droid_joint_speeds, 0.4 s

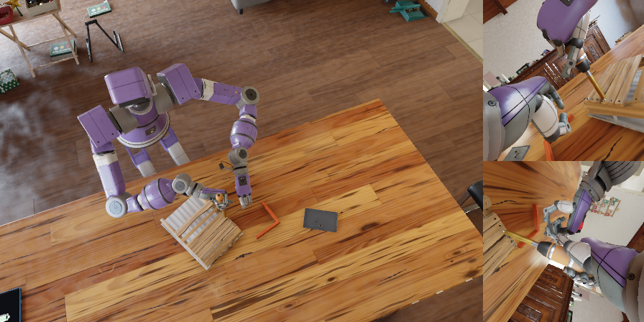R joints 71 21 -59 109 8 -53 -36, 588 55 967, 92 -9 -37, 8 100 -5, 0, tips 66 96 78, 21 31 75, 5 28 62, -11 27 53. L joints 64 58 -61 112 13 -30 53, 556 154 867, 41 -19 -89, -81 38 -45, 3, tips 17 -34 106, 18 -60 108, 6 -43 74, -10 -40 66. Torso joints 420. Base. Camera 1215 -187 2397, -47 26 -84, 57 82 -7

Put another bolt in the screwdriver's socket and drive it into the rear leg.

[-0.10, -0.06, 0.12, 0.00, 0.01, -0.02, -0.14, 1.00, 0.000, 0.000, 0.000, 0.000, 0.000, 0.000, 0.000, 0.000, 0.000, 0.000, 0.000, 0.000, 0.00, 0.00, 0.00, 0.00, 0.00, 0.00, 0.00, 0.97, 0.000, 0.000, 0.000, 0.000, 0.000, 0.000, 0.000, 0.000, 0.000, 0.000, 0.000, 0.000, -0.001, 0.000, 0.000, 0.000]
